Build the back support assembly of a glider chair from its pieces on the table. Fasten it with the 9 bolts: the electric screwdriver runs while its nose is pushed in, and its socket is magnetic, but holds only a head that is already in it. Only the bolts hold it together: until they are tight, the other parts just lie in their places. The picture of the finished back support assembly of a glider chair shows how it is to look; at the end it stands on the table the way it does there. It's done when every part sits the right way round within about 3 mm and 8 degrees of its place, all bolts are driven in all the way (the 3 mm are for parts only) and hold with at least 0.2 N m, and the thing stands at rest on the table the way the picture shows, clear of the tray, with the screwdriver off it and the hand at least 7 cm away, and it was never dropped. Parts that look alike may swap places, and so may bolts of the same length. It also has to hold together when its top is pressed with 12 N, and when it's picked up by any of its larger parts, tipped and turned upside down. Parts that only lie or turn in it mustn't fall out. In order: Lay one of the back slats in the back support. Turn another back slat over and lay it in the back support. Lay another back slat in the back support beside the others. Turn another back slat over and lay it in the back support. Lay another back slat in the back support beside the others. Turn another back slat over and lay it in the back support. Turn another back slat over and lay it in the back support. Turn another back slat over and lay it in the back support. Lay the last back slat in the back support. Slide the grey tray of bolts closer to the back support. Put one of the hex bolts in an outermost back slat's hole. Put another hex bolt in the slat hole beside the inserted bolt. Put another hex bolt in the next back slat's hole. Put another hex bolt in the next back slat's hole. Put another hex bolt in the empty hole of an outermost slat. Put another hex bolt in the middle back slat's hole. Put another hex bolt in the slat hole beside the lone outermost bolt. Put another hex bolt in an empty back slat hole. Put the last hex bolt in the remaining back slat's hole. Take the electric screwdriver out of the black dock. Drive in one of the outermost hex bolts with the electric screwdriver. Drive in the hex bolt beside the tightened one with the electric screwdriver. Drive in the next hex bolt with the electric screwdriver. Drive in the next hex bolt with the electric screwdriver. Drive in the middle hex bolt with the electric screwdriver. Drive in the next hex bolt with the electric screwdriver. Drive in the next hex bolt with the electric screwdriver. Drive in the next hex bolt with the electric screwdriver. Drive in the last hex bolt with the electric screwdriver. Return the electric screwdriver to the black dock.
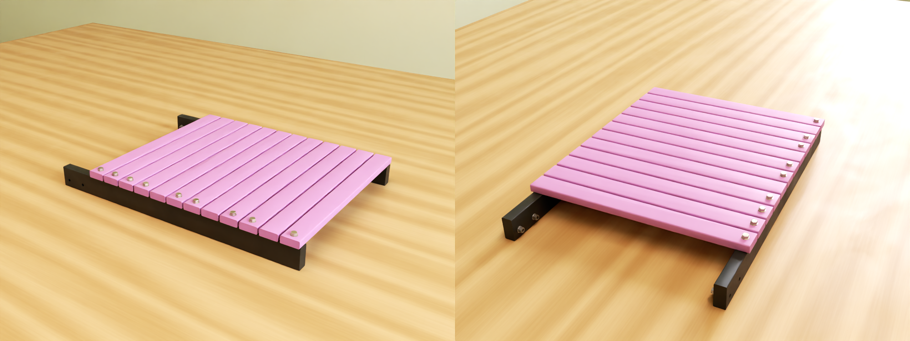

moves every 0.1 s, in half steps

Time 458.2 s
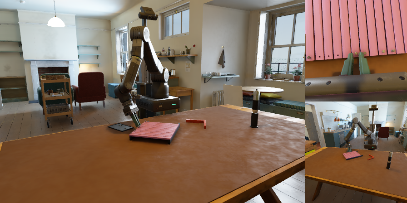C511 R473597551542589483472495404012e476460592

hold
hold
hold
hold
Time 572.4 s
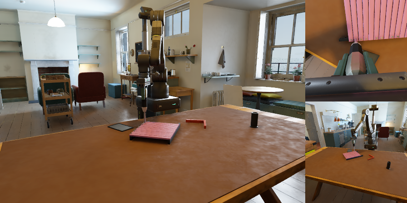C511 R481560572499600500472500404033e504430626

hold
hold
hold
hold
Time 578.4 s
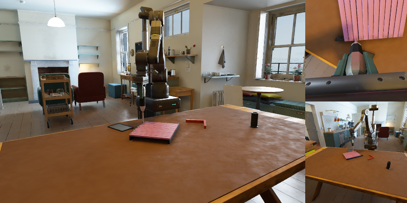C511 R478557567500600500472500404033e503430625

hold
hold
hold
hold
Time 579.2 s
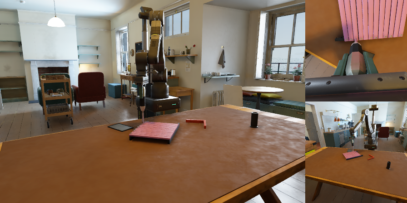C511 R478557567500600500472500404033e503430625

R502500502
R502502502
R500504504
R500506504
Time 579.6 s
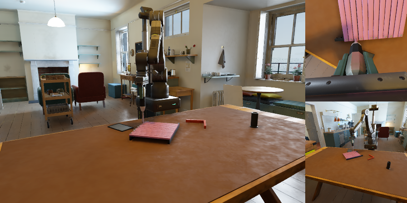C511 R478558567500600500472499404033e503430625

hold
R502502502
hold
hold
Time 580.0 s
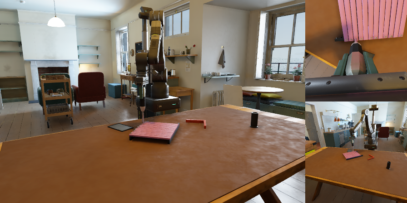C511 R478558567499600500472500404033e503430625

R500504502
hold
hold
hold
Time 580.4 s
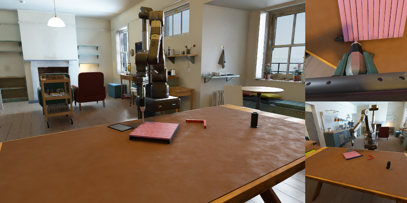C511 R478558567500600500472500404033e503431624

hold
hold
R502504502
hold
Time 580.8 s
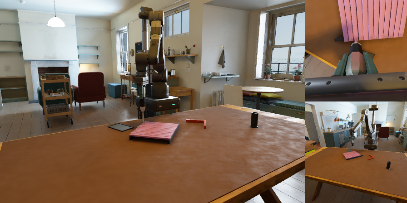C511 R478558567499600500472500404033e503431624

hold
hold
R500504502
hold
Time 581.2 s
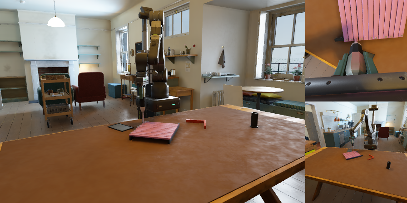C511 R478558567500600500472500404033e503431624

hold
hold
hold
hold
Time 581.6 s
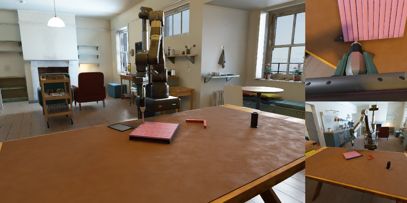C511 R478558567500600500472500404033e503431624

R502504502
hold
hold
hold
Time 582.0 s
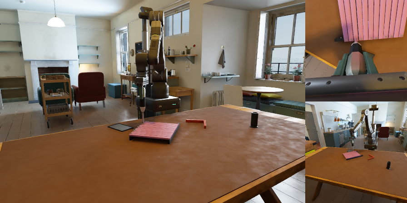C511 R478558567499600500472500404033e503431624

hold
hold
hold
hold
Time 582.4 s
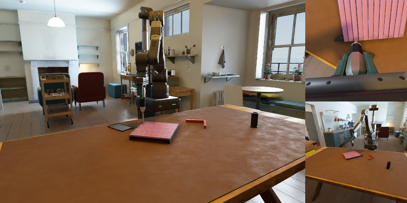C511 R478558567499600500472500404033e503431624

R500504504
R500506504
R500506502
R502506502
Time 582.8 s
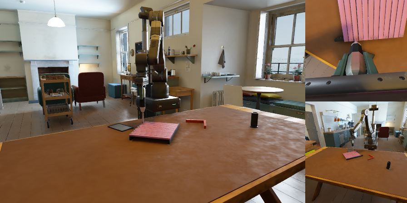C511 R478559567500600500472500404033e503431624

R502506502
hold
R500506502
hold
